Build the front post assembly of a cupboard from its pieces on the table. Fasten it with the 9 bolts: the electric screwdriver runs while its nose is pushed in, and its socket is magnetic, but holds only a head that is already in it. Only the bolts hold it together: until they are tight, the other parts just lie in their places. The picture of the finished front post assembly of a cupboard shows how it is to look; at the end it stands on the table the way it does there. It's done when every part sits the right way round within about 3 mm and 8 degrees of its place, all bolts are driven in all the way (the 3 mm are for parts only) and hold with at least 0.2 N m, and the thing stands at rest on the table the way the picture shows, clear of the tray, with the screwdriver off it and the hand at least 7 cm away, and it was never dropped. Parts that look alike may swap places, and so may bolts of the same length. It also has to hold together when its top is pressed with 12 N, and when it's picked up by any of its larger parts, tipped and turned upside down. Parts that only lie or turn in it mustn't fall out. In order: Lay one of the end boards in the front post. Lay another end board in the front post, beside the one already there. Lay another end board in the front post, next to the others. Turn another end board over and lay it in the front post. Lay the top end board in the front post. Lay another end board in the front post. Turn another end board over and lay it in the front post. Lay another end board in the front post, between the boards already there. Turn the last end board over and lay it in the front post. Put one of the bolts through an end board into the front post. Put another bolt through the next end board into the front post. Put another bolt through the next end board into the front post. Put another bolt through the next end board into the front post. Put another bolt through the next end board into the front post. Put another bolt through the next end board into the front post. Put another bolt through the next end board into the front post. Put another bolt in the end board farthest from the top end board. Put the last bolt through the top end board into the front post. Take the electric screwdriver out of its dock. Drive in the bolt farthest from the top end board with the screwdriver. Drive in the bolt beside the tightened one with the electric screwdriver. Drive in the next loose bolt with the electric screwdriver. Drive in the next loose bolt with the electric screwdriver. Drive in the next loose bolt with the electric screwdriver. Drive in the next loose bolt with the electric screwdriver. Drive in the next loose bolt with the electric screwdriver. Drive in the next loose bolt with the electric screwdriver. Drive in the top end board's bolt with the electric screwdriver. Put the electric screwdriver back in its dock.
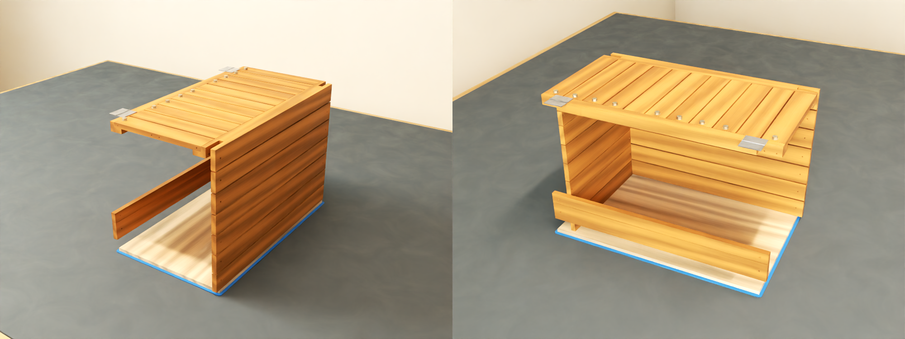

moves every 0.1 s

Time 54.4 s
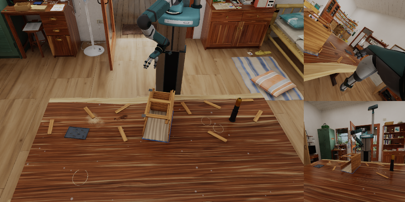C544 R499770629472588462440453436096t515488623i521606624m504606625e488674622

hold
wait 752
R498498497
R492495489
R486492481
R481490474
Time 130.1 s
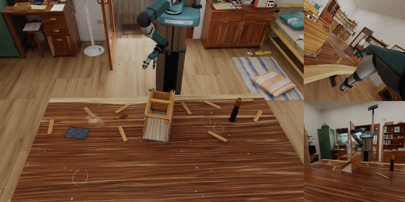C544 R496768625472588462440453436096t515488623i521606624m504606625e488669621

R477487468500499500500
R474485463
R472484461
R473483461500499500500
R475483463
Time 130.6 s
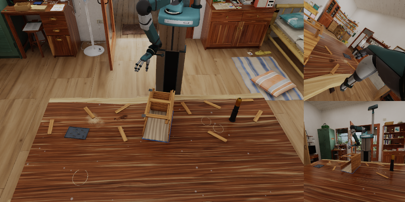C544 R482761606473588461441453435096t515488623i521606624m504606625e488647620

R477485467
R481488473
R486491480
R492494488
R497497495500500500500
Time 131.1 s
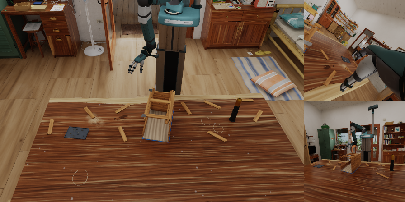C544 R473755593473588461441453434096t515488623i521606624m504606625e490636621

hold
R500500500
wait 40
Rm500499500
Ri498500500m500488501
Ri496500500m500457488
Ri495500500m501443463
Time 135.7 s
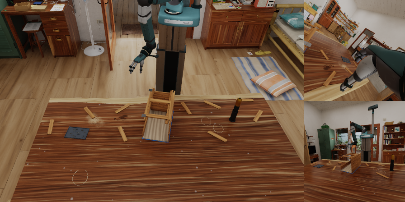C544 R472755593473588461441453434087t515488623i518605624m504574619e490636621

Rm502458455
Ri498500500m502482467
Rm501496487
Rm500498493
hold
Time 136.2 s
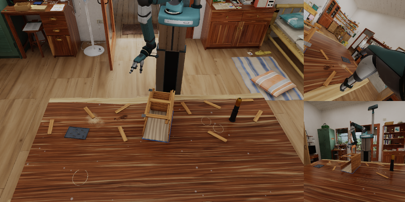C544 R472755593473588461441453434072t515488623i516605624m506544576e490636621

hold
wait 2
Rt500503501i500497501
R501492499t500512501i500489501
R502484497500499500500t500511501i500489501
R511483488501496500500t500511499i500487496
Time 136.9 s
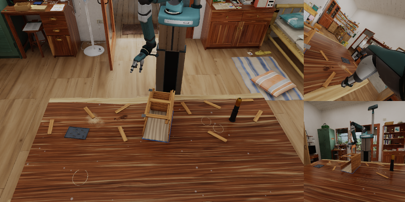C544 R473752592473588461442453434057t515498625i516595625m506543575e491632621

R521488476501492499500t500509495i500487488
R528493468501490499500t500511489i500486483
R533495465502489498500t501512484i500495491
R537496465502489498500t500505491i501497494
R540497467501488498500t500504493i500499498
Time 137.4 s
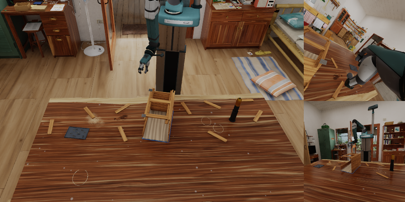C544 R487748576482590460453456423032t516514610i516579610m506543575e504625616

R542498468501488499500t499504500i500496499m500500499
R544498469502488499500t500512498i501490497m501500497
R545498472502489498500t501518495i503484493
R546497475502489498500t500497498i499504500m500500501
R547497477501489499500
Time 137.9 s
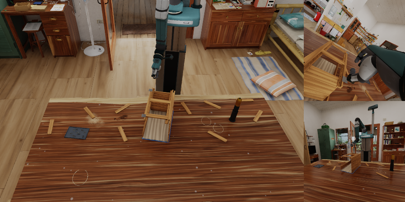C544 R510747560493591460469460414013t516527606i518567604m507543573e520622610

R549498479501489499500i498510503
R550499480502489498500t500496500
R550499482502489499500i500501500
R550499485502490499500
R550499488502490499500
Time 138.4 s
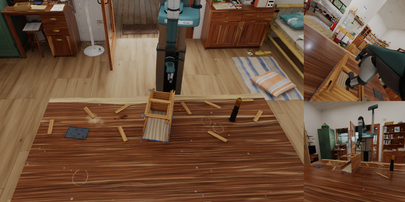C544 R536746549502593463486463408029t516516607i516577608m506543574e536621608

R551498490502490499500
R552497492502490499500
R553497493502490499500
R553498494502490499500
R553498496502490500500
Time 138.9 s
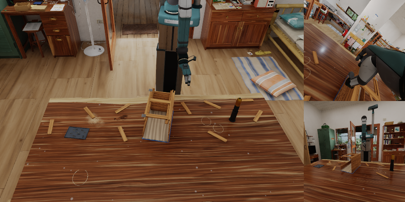C544 R563745544510594467503467406029t516516607i516577608m506543574e551620609

R553498498502490500500
R553498500501490499500
R553499503501490499500
R553498505502490500500
R552496507502491500500
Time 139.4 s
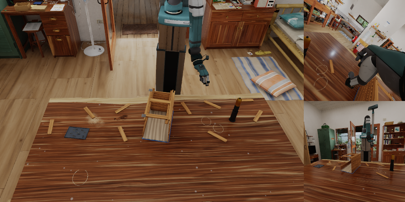C544 R591745544515595472520470407029t516516607i516577608m506543574e565620611

R551495509502491500500
R550495511502491500500
R551496514502491500500
R552498516502491500500
R552497519502490500500
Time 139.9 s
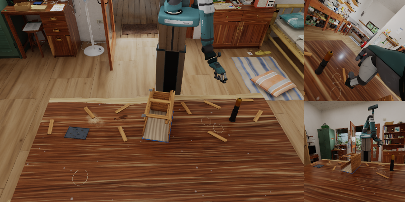C544 R617743550519596479536473411029t516516607i516577608m506543574e577620617

R551496522501491500500
R549496522501491500500
R547498522502491500500
R546499523502491500500
R545499525502491501500
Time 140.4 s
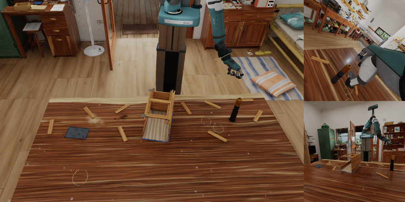C544 R643742561521597485551476417029t516516607i516577608m506543574e589621624

R545499527501491501500
R544499528501492500500
R542499530502492500500
R541498532502492501500
R538498531501492501500
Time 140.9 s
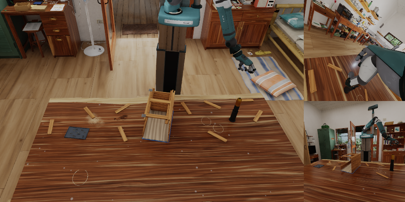C544 R666741575521597491564480426029t516516607i516577608m506543574e599622632

R535499529501493500500
R528499523501494500500
R520500518501496500500
R512500511
R504500505500499500500
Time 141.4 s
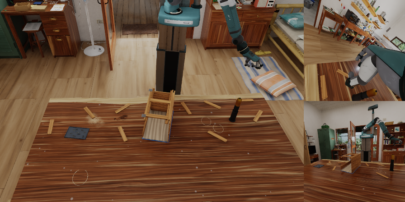C544 R680741585521598494570481431029t516516607i516577608m506543574e605624637

hold
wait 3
R500500500
hold
R500503500
R500507500
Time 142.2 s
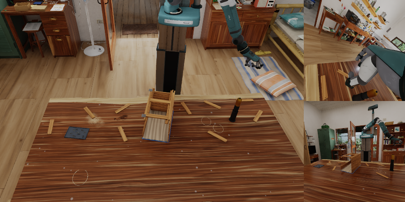C544 R680741586521598494571481432029t516516607i516577608m506543574e605625637

R500512500e500513500
R500516500e498518501
R499520500e498521501
R500522500e499523501
R500526500e499527501
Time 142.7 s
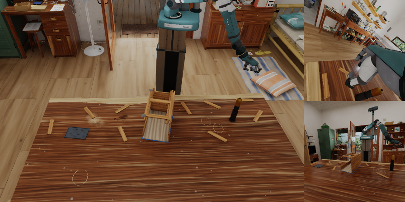C544 R680751586521598494571481432029t516516607i516577608m506543574e605634637

R500530500e499531501
R500533500e499534501
R500535500e498537502
R499536500e497539503
R499536500e495541503
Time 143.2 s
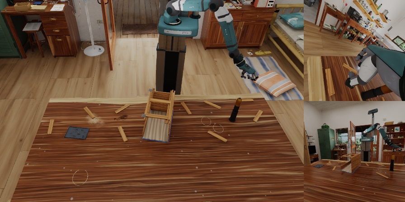C544 R680769586521598494571481432029t516516607i516577608m506543574e606651636

R499538500e494543504
R500538500e493544505
R500537500e491545506
R500535500e490544507
R499534501e489544508
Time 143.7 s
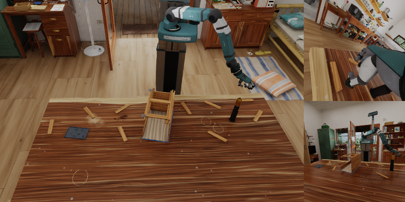C544 R680790586521598494571481432029t516516607i516577608m506543574e608670635

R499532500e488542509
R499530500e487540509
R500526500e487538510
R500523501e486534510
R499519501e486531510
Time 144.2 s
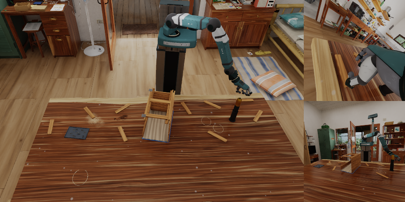C544 R680805586521598494571481432029t516516607i516577608m506543574e608686635

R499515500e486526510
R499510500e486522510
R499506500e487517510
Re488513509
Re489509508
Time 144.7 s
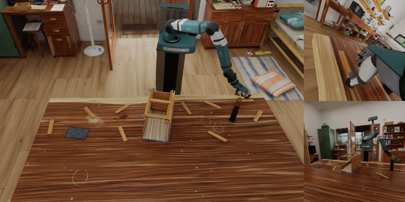C544 R680811586521598494570481432029t516516607i516577608m506543574e607692636

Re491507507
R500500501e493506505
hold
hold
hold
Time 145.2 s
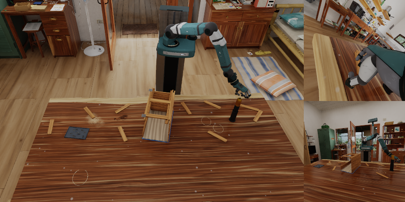C544 R680810586521598494570481432029t516516607i516577608m506543574e605693637

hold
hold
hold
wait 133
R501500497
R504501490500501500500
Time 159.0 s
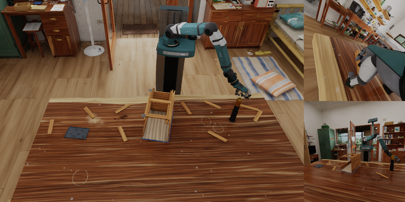C544 R680810585521598494570481432029t516516607i516577608m506543574e605694637

R507503483
R510505477500502500500
R511505474500502500500
R510506477500502500500
R507507483
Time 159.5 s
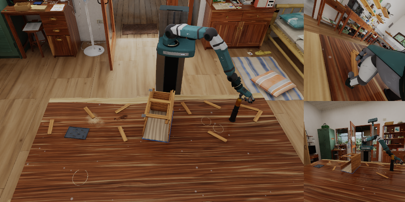C544 R685813574520598494568482429029t516516607i516577608m506543574e606703633

R503509489500501499500
R501510493
R500510496
R498509495500501500500
R494505488500502500500
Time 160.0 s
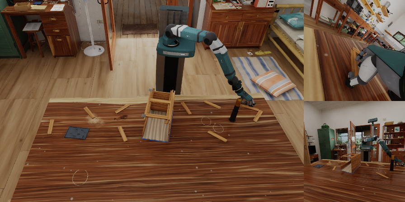C544 R686818570520598494567481428029t516516607i516577608m506543574e606709631

R491502480500503500500
R490500475500504500500
R491499473500504500500
R492499475499503500500
R493500476499503500500
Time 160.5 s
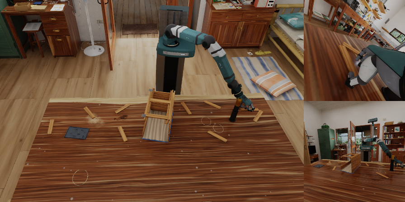C544 R681819558520598492563481424029t516516607i516577608m506543574e603714627

R495500477500503500500
R498501482501503499500
R502500491503504498500
R504500499505505497500t500501500i500499500
R505500503505506496500
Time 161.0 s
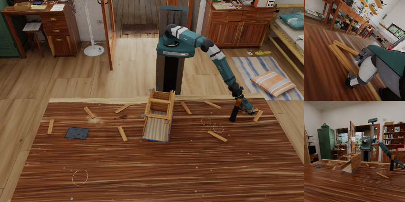C544 R681819551522597495556483419029t516517607i516577608m506543574e601719625

R506500503506506496500
R506500503506506496500i500499500
R505501503506506496500t500501500i500499500
R505501502506506496500
R506501502506506496500i500499500
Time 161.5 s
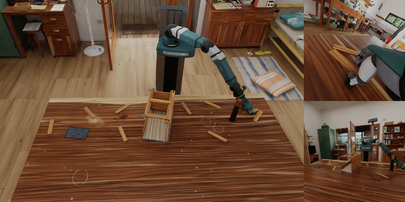C544 R684819553529596503546489412027t516518607i516576608m506543574e602721625

R506500502506506496500
R506500503506506497500t500501500i500499500
R506500503506506497500
R506501503506506496500i500499500
R505501503505506496500t501504499i501496499m500500498
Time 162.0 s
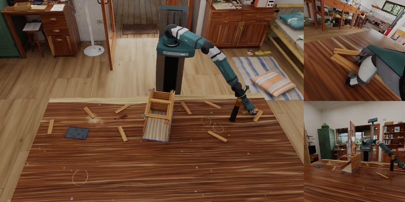C544 R688819554536593510535496406025t516519607i516575608m506543574e603724626

R504502503505505497500t501501500i500499500m500501500
R503504502504504498500
R502505501t500499500m500500501
Ri500501500
hold
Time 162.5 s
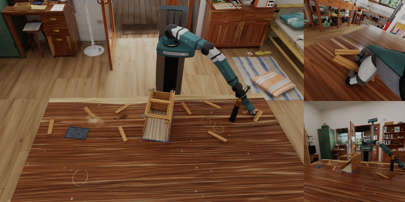C544 R690821555540591512529500404025t516519606i516574607m506544574e603727627

hold
hold
hold
Rt500499501i500501501
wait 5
Rt499498500i499502500
hold
hold
Rt500499501
hold
Rt500503499i500496499m500500499
Rt500507499i501493498m500500497
Rt500509498i501491497
Rt500498501i499503501m500500501
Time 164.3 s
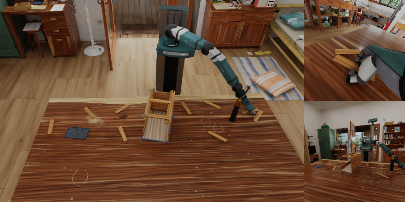C544 R690821555540591513529500404015t517525605i518568605m506544572e603727627

Ri499506502
Rt500493502
Rt499494501
hold
hold
Rt500498500
